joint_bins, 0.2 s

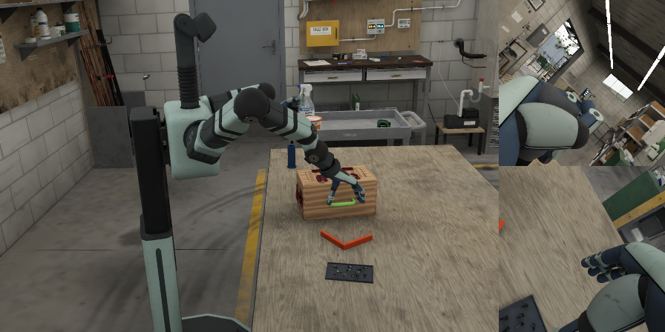R joints 156 50 8 121 29 9 -38, 482 -334 241, 0 0 -100, 100 0 0, 81, tips 13 -10 103, 18 89 104, 3 89 105, -11 90 102. L joints 102 -1 -57 93 5 103 155, 595 416 393, 64 -73 23, -72 -68 -15, 0, tips 30 -51 88, 17 -32 68, 5 -30 64, -8 -25 59. Torso joints 761. Base. Camera -68 -1677 892, 17 92 -34, 98 -20 -5

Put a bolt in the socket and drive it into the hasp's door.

129 128 128 129 128 128 128 255 128 128 128 128 128 128 128 128 128 128 128 128 128 128 128 128 128 129 128 0 128 128 128 128 128 128 128 128 128 128 128 128 128 136 105 133
